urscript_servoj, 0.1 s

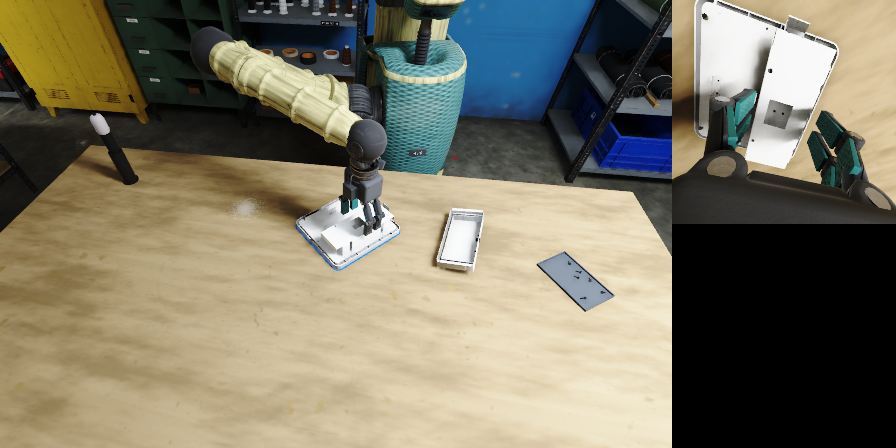R joints 148 50 46 117 -58 -81 -73, 607 -258 83, -1 0 -100, 84 55 -1, 79. Torso joints 302. Base. Camera 1247 -363 750, -68 4 -73, 7 100 -1
servoj([2.5753, 0.8757, 0.8001, 2.0438, -1.0058, -1.4122, -1.2684])
rq_move(76)
set_torso([0.302])
set_base([0.000, 0.000, 0.0000])

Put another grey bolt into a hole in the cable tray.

servoj([2.5399, 0.8167, 0.8478, 1.9719, -0.8977, -1.4706, -1.3534])
rq_move(90)
set_base([0.000, 0.000, 0.0001])
